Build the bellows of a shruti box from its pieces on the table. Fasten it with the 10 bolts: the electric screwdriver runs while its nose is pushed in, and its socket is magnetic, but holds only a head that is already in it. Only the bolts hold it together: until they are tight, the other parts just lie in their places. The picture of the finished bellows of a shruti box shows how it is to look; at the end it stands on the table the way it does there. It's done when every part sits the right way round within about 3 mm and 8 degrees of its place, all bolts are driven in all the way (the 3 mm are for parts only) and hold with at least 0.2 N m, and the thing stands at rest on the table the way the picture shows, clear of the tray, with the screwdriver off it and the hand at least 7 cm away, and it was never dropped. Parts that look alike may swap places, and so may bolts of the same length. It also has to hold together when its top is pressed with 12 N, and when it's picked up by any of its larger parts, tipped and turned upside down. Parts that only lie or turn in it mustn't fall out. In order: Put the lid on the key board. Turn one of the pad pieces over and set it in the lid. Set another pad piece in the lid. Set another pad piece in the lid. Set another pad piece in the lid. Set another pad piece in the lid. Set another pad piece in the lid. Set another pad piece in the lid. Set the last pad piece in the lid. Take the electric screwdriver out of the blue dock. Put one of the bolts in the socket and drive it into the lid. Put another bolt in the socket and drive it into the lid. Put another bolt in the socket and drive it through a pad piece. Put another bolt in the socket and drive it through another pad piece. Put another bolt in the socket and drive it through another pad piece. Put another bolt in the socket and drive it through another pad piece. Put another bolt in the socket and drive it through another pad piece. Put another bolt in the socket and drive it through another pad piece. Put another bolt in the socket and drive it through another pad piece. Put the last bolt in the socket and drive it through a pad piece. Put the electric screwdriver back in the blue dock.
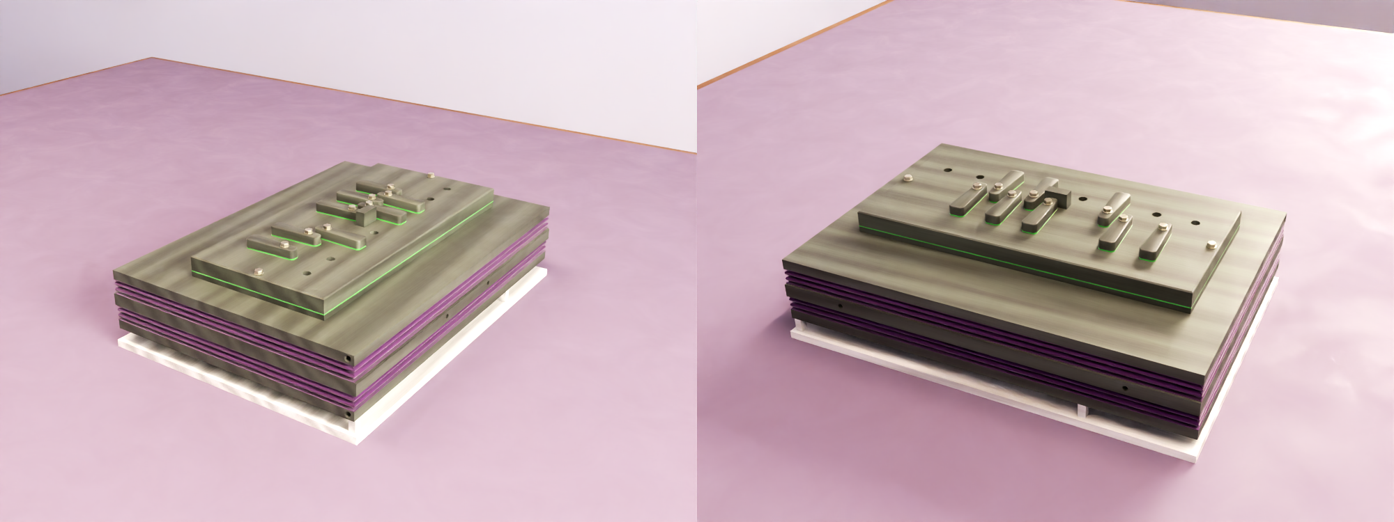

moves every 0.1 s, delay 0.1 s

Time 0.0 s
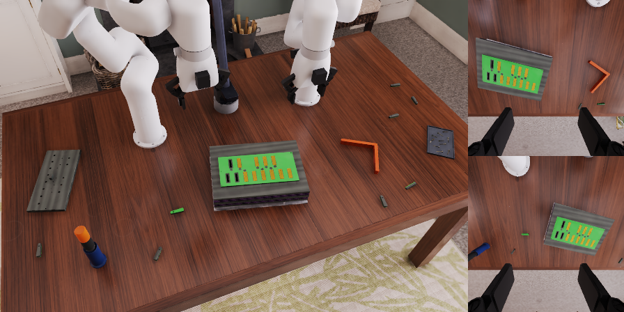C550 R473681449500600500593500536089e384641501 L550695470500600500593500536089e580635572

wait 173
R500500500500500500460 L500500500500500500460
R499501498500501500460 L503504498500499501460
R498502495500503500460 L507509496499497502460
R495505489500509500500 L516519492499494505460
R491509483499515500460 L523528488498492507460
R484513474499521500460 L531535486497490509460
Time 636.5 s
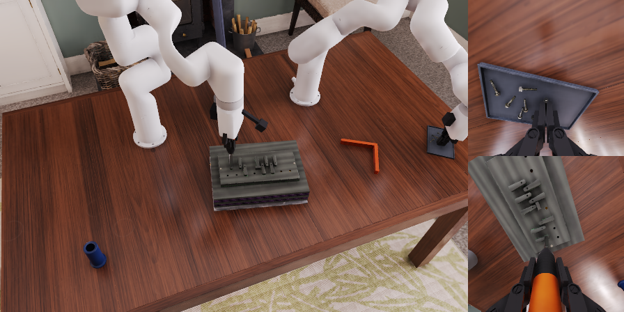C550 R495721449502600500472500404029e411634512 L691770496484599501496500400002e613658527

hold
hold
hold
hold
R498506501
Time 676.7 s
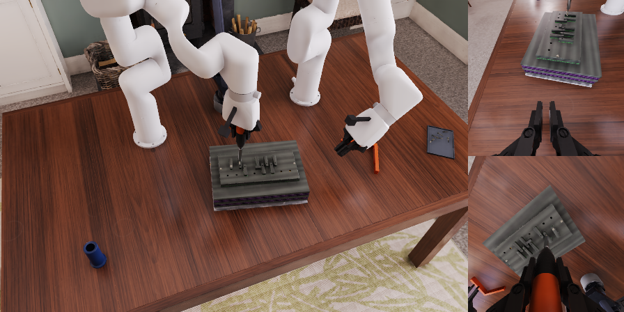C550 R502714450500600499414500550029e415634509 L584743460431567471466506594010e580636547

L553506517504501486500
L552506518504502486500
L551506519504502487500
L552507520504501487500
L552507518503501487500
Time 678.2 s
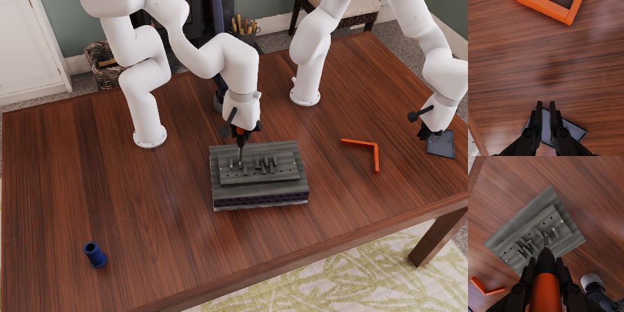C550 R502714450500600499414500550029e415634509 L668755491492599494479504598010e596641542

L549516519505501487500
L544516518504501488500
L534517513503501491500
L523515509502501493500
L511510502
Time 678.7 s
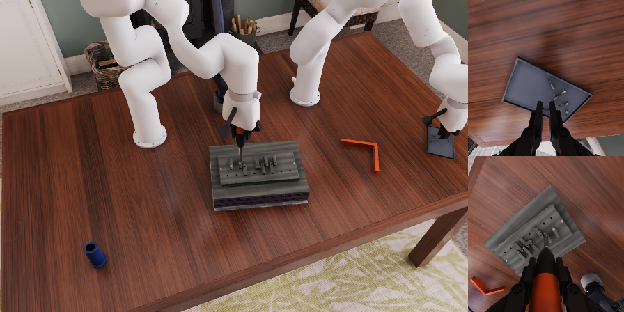C550 R502714450500600499414500550029e415634509 L692763500512599502482500598010e605647537

L504505501
L502502500
hold
hold
L499500500
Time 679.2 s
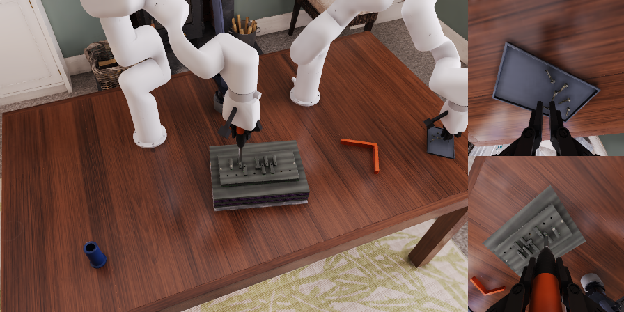C550 R502714450500600499414500550029e415634509 L695766501515599503482500598010e607649536

hold
hold
hold
hold
hold
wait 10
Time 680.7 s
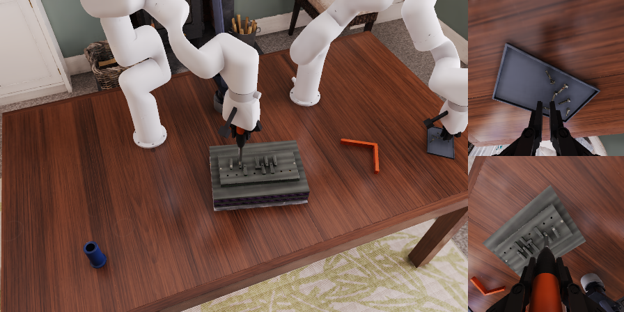C550 R502714450500600499414500550029e415634509 L695766501515599503482500598010e607649536

hold
hold
hold
hold
hold
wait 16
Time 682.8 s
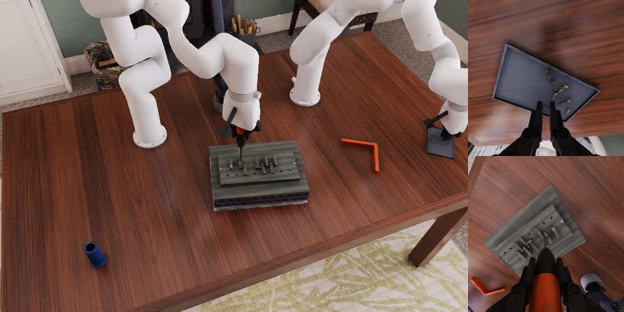C550 R502714450500600499414500550029e415634509 L695766501515599503482500598010e607649536

hold
hold
hold
hold
hold
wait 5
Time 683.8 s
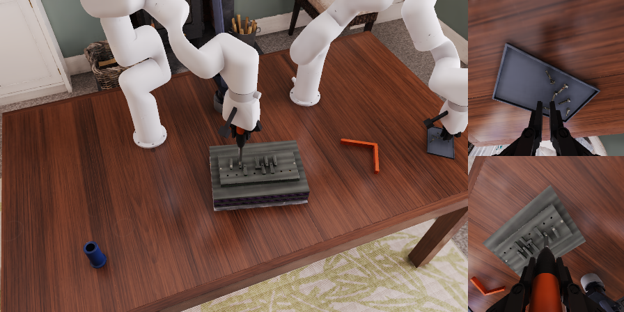C550 R502714450500600499414500550029e415634509 L695766501515599503482500598010e607649536

hold
hold
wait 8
L500499500
L500498499500499500500
L500495499499496500500
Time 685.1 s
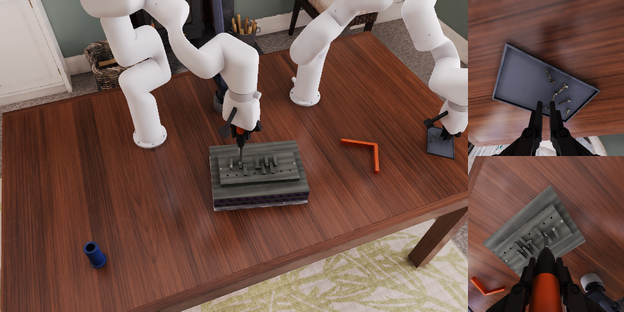C550 R502714450500600499414500550029e415634509 L695766501515599503482500598010e607649536

L501493499498491500500
L501492501497485500500
L500494500496479501500
L500496500496474501500
L500497500495472501500
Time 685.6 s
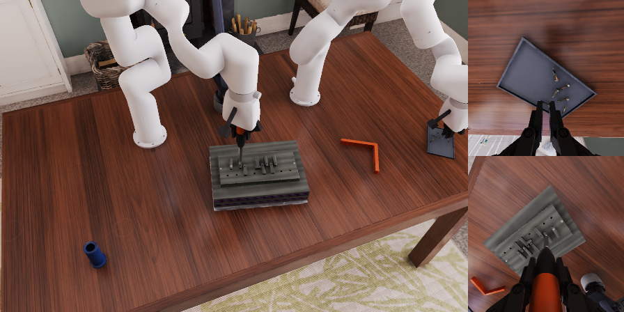C550 R502714450500600499414500550029e415634509 L695763501514599502467503594010e605648536

L500497499495472501500
L501497500495472501500
L501497499495472501500
L500498501496471502500
L501497500496471502500
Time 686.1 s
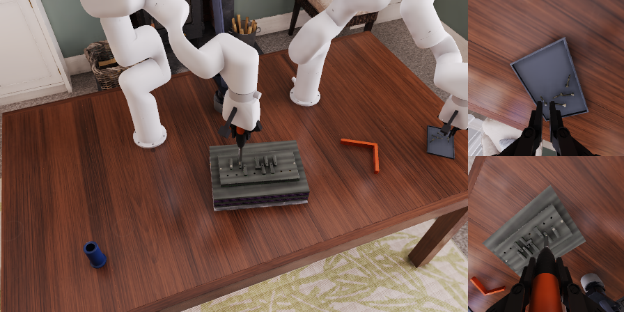C550 R502714450500600499414500550029e415634509 L695761500512599499422510562010e604648535

L501497498496472501500
L501497501496472501500
L500497500495473502500
L502497501496472502500
L502497500496472502500
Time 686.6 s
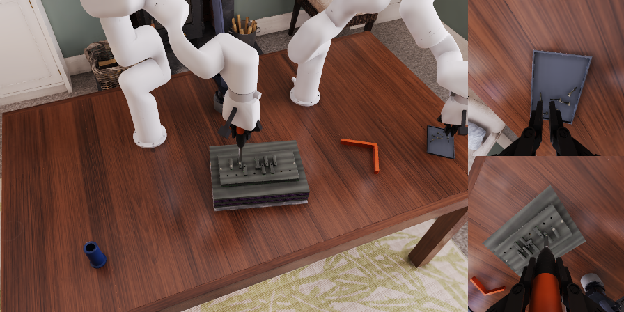C550 R502714450500600499414500550029e415634509 L695760501510599497402510514010e603648533

L501498498496472502500
L503498501496472502500
L502500499496472503500
L502501499497472503500
L503502500497472503500
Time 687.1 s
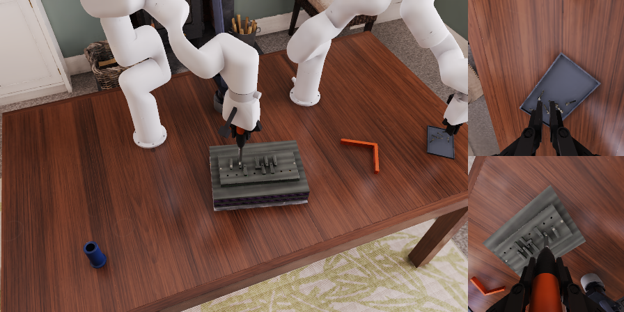C550 R502714450500600499414500550029e415634509 L697759500508600495407505463010e603649532

L503501499497471503500
L502502499497472503500
L502502498497472503500
L501504500497472503500e500505491
L502503500497471503500
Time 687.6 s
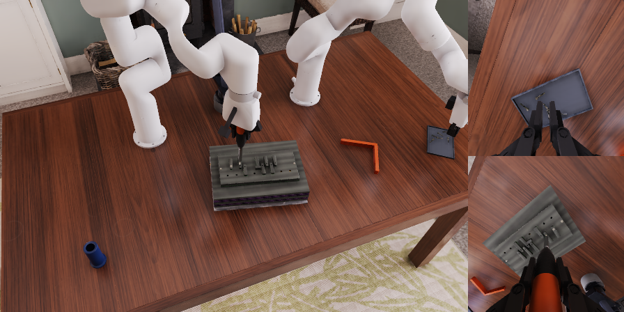C550 R502714450500600499414500550029e415634509 L698760500506600493437498422010e604651529

L501503498498472503500
L501504501498472504500
L500503499498472504500
L501502500498471504500
L500503499498471504500
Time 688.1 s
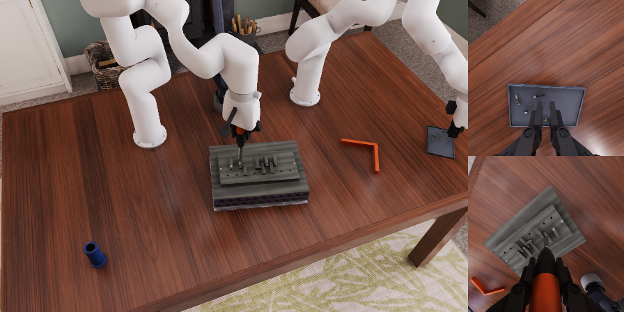C550 R502714450500600499414500550029e415634509 L698762500504600491485492402010e604653525

L501503500498472504500
L501503501498472504500
L501503501498472504500
L500503500498472504500
L501503500499472504500
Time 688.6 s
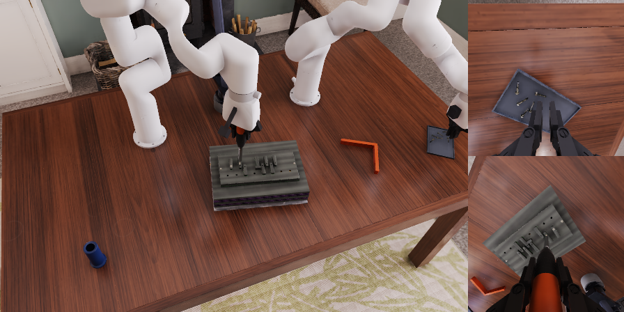C550 R502714450500600499414500550029e415634509 L699763500502599489536489407010e605655523

L502503500499472505500
L500504499499472505500
L501502500499471505500
L500503499499472505500
L500503500499472505500
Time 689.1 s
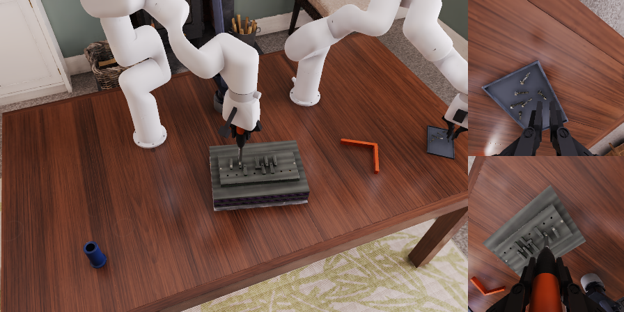C550 R502714450500600499414500550029e415634509 L699764500500599487575491434010e605657520

L500503500499473505500
L500503500499476504500e499506493
L500503500500480504500
L500501499500487503500
L501500500500493501500
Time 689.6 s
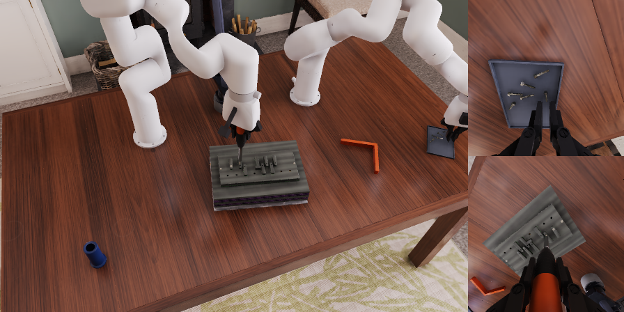C550 R502714450500600499414500550029e415634509 L699766499498599485598499479010e605660517

hold
L500500500500499500500
hold
hold
hold
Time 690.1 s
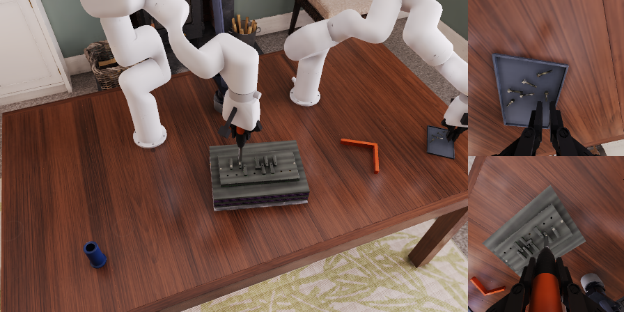C550 R502714450500600499414500550029e415634509 L699766499498599485599500486010e605660517

hold
hold
hold
hold
hold
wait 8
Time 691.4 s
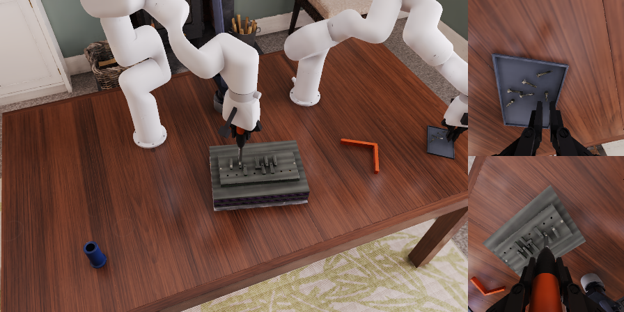C550 R502714450500600499414500550029e415634509 L699766499498599485599500485010e605660517

hold
hold
hold
hold
hold
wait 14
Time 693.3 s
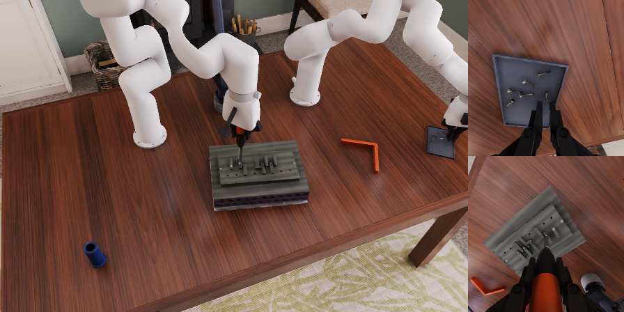C550 R502714450500600499414500550029e415634509 L699766499498599485599500485010e605660517

hold
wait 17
L499501500
L499502501
L499504501
L500505500
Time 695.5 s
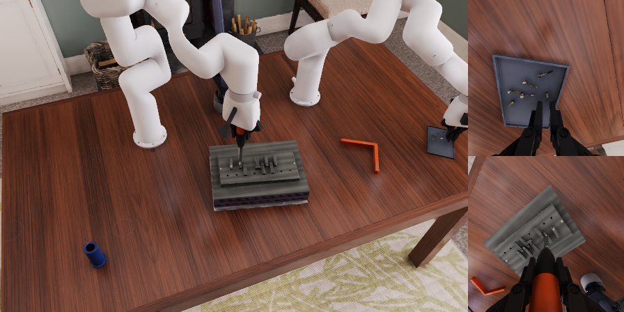C550 R502714450500600499414500550029e415634509 L699767500498599485599500485010e605660517

L500507500
L500505500
hold
L499501500
L499501500
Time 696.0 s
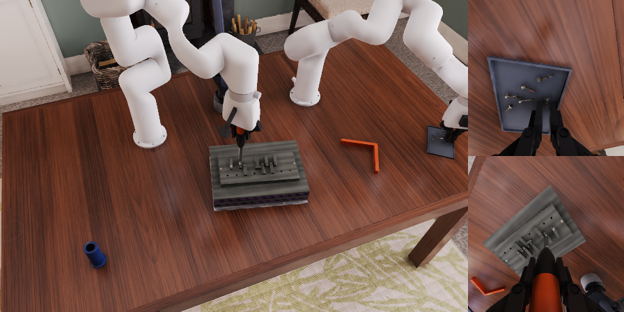C550 R502714450500600499414500550029e415634509 L699769500498599485599500485010e606661516

L499502500
hold
L499502501
L500501501
L500502500
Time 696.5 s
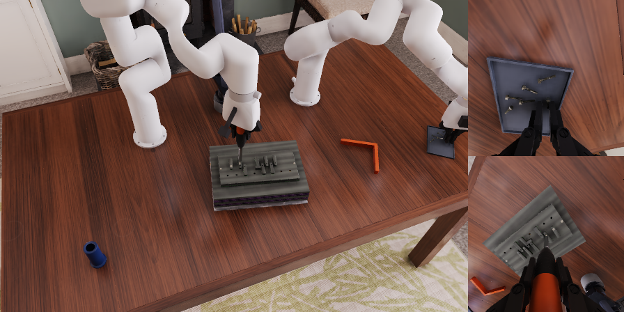C550 R502714450500600499414500550029e415634509 L699770500498599485599500485010e606662516

L500503500
L500504500
L500500500
hold
hold
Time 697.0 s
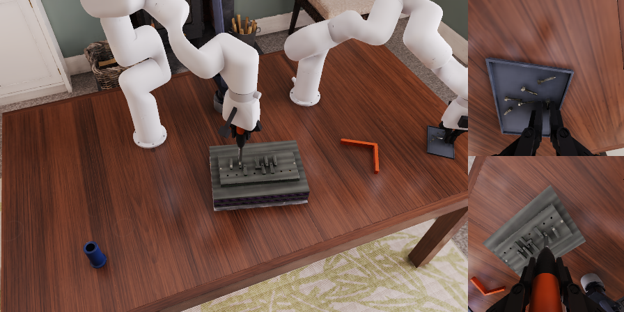C550 R502714450500600499414500550029e415634509 L699770500498599485599500485010e606662516

hold
hold
L500500500500500500495
L500500500500500500495
L500500500500500500495
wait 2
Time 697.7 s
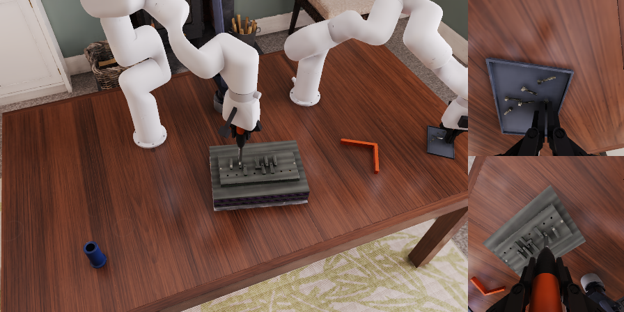C550 R502714450500600499414500550029e415634509 L699770500498599485599500485003e606662516

hold
hold
hold
hold
hold
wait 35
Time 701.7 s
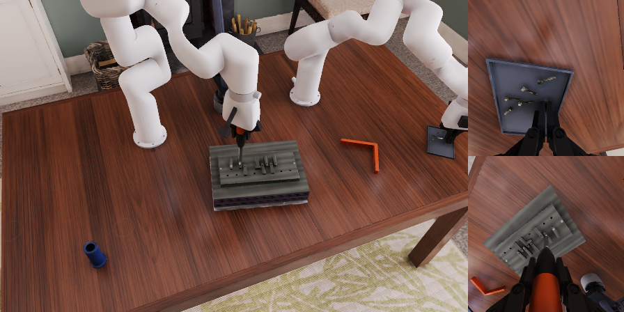C550 R502714450500600499414500550029e415634509 L699770500498599485599500485002e606662516

hold
hold
hold
hold
hold
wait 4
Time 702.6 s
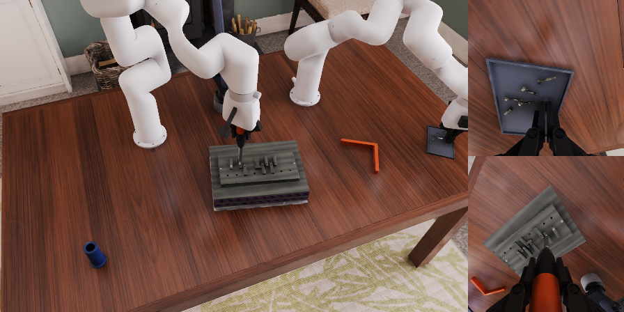C550 R502714450500600499414500550029e415634509 L699770500498599485599500485002e606662516

hold
hold
hold
hold
hold
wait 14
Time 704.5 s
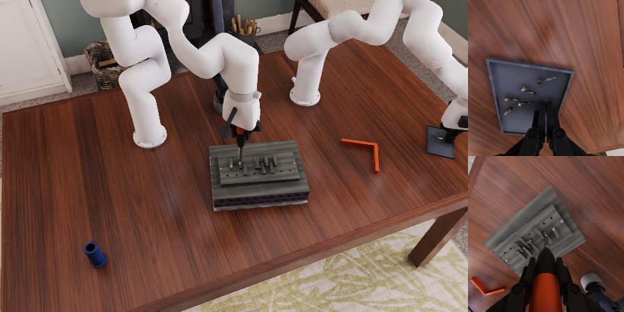C550 R502714450500600499414500550029e415634509 L699770500498599485599500485002e606662516

hold
hold
hold
hold
hold
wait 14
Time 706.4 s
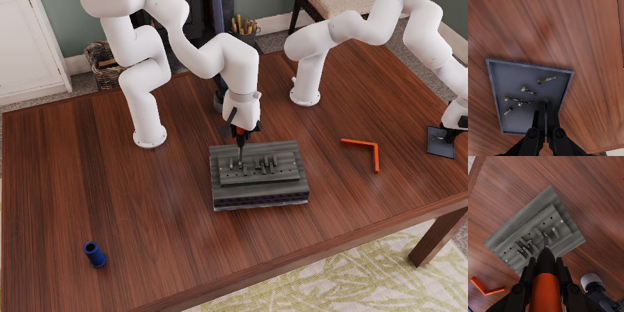C550 R502714450500600499414500550029e415634509 L699770500498599485599500485002e606662516

hold
hold
hold
hold
hold
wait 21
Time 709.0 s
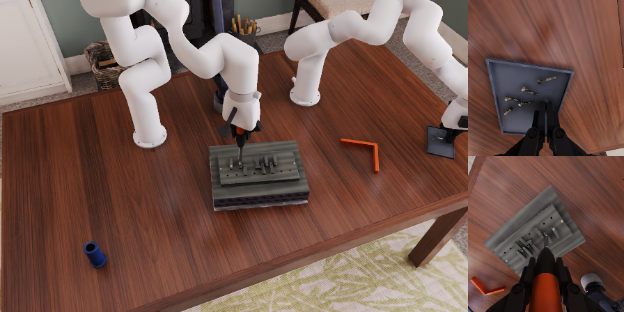C550 R502714450500600499414500550029e415634509 L699770500498599485599500485002e606662516

hold
hold
hold
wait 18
R500500500
R501501500
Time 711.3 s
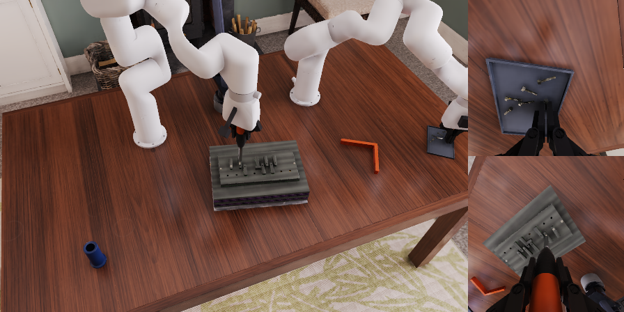C550 R502714450500600499414500550029e415634509 L699770500498599485599500485002e606662516

R501502500
R500502500
R500502500
R500502500
R500502500
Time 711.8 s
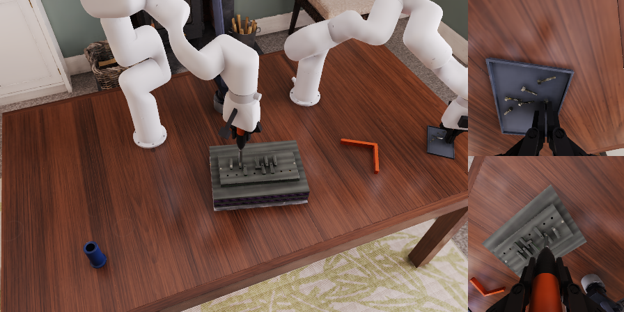C550 R502715449500600499414500550029e415634508 L699770500498599485599500485002e606662516

R500502500
R500502500
R500503500
R500499500
hold
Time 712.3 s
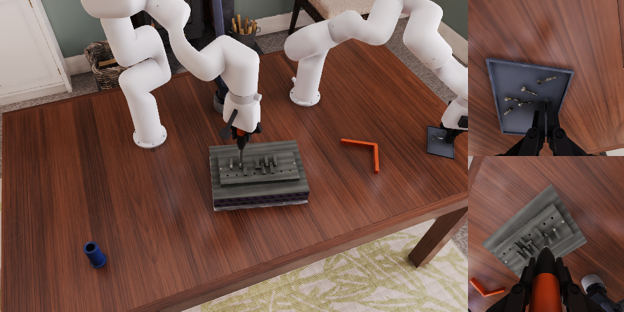C550 R502716449500600499414500550029e415634508 L699770500498599485599500485002e606662516

hold
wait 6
R500500500
hold
hold
hold
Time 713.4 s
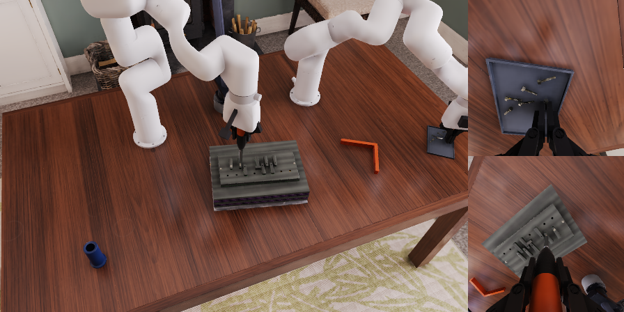C550 R502716449500600499414500550029e415634508 L699770500498599485599500485002e606662516

hold
hold
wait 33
R500499500
R500497500
R500496500
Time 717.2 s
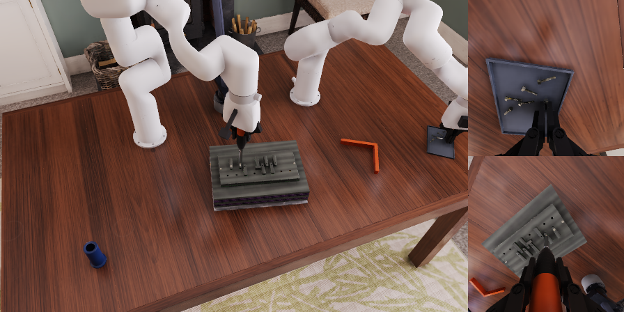C550 R502716449500600499414500550029e415634508 L699770500498599485599500485002e606662516

R500496500500500499500
R499498501
hold
R499500500
R500501500
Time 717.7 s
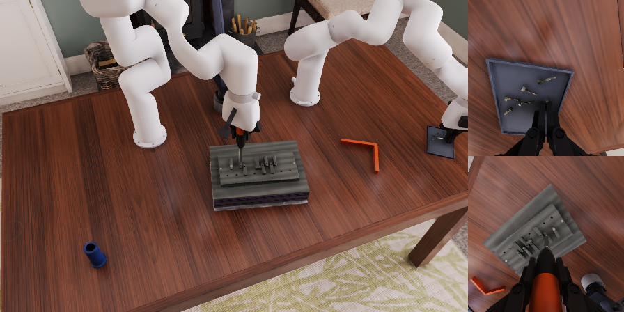C550 R502715450500600499414501550029e414634509 L699770500498599485599500485002e606662516

R500502500
R500502500
R500502500
R500502500
R500502500
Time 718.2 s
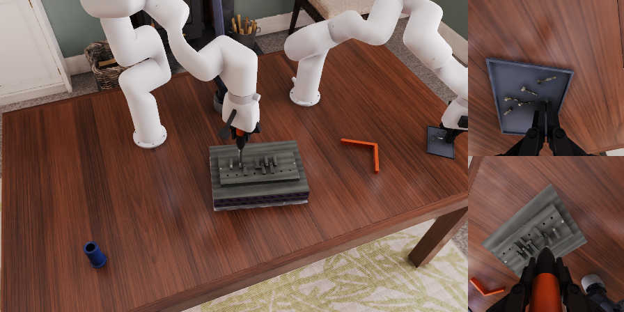C550 R502716450500600499414501550029e415634509 L699770500498599485599500485002e606662516

R500502500
R500502500
R500503500
R500502500
R500502500
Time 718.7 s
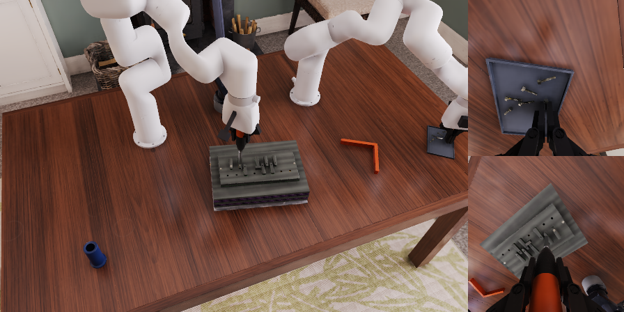C550 R502718450500600499414501550029e415634509 L699770500498599485599500485002e606662516

R500501500
R500501500
R500502500
hold
R500499500
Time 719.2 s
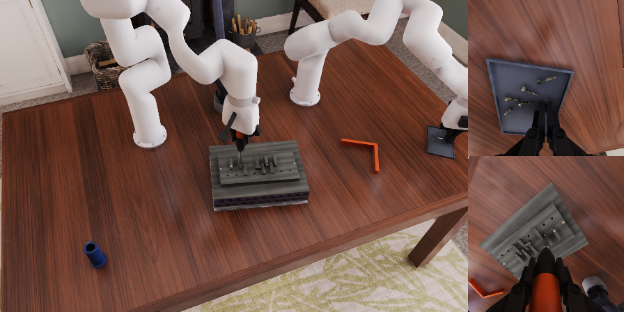C550 R502719450500600499414501550029e415634508 L699770500498599485599500485002e606662516

hold
hold
hold
hold
hold
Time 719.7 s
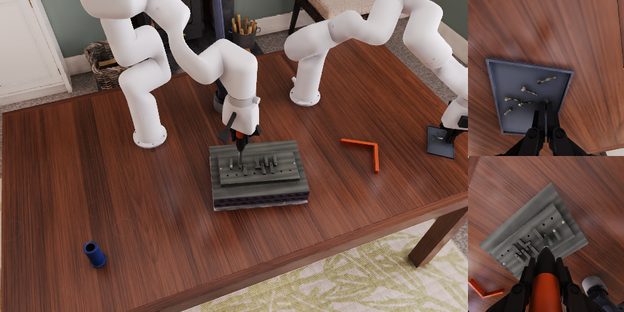C550 R502719450500600499414501550029e415634508 L699770500498599485599500485002e606662516

R500500500
hold
hold
R500500500
hold
hold
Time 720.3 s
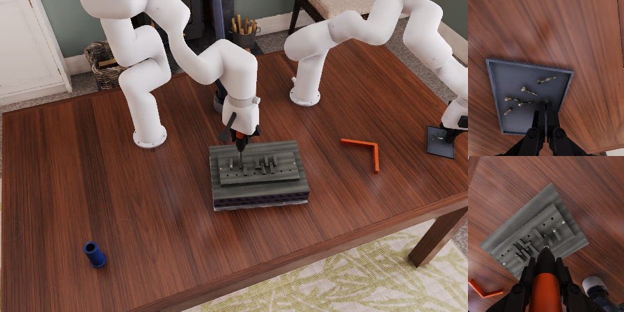C550 R502719450501600499414501550029e415634508 L699770500498599485599500485002e606662516

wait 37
R500502500
R499504501
R499505501
R498505501
R498504501
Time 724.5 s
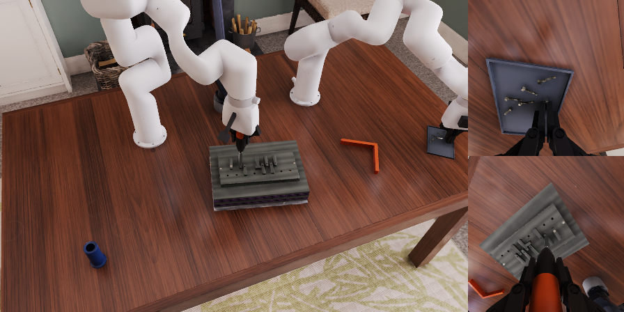C550 R502719450501600499414501550029e415634508 L699770500498599485599500485002e606662516

R497505502
R497505502
hold
hold
R498506501
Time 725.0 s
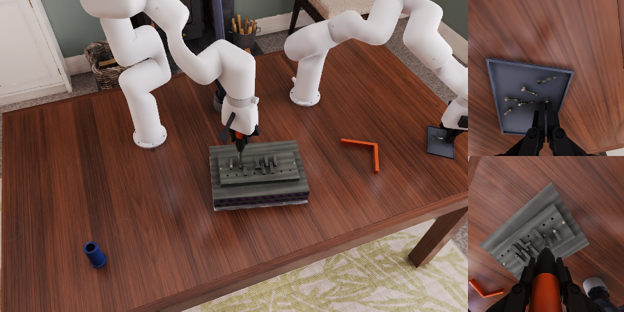C550 R501719450502600498414502550029e414634509 L699770500498599485599500485002e606662516

hold
hold
hold
hold
R498506501
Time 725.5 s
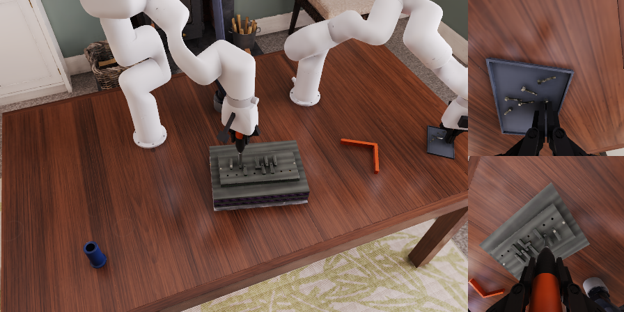C550 R501719450502600498414502550029e414634509 L699770500498599485599500485002e606662516

hold
hold
R497506502
hold
hold
